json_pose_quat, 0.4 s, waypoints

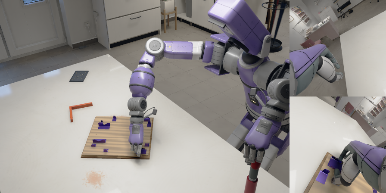R 573 -175 14, 3 1 -100, 63 78 3, 15, tips 17 25 107, 17 67 108, 7 45 64, -10 42 57. L 471 331 319, 0 0 -100, -97 -25 0, 5, tips 15 -32 124, 15 -62 125, 7 -44 74, -10 -41 66. Base. Camera 1066 720 983, -43 -72 -55, -84 55 -6
{"right": {"position": [0.573, -0.175, 0.014], "rotation": [0.013, 0.334, 0.943, 0.009], "gripper": 0.015, "thumb": [0.017, 0.025, 0.107], "index": [0.017, 0.067, 0.108], "middle": [0.007, 0.045, 0.064], "ring": [-0.010, 0.042, 0.057]}, "left": {"position": [0.471, 0.331, 0.319], "rotation": [0.000, 0.792, -0.611, 0.000], "gripper": 0.005, "thumb": [0.015, -0.032, 0.124], "index": [0.015, -0.062, 0.125], "middle": [0.007, -0.044, 0.074], "ring": [-0.010, -0.041, 0.066]}, "base": [0.000, 0.000, 0.000]}

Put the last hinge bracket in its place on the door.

{"right": {"position": [0.572, -0.174, 0.011], "gripper": 0.000, "thumb": [0.017, 0.028, 0.105], "index": [0.018, 0.062, 0.107], "ring": [-0.010, 0.041, 0.058]}}
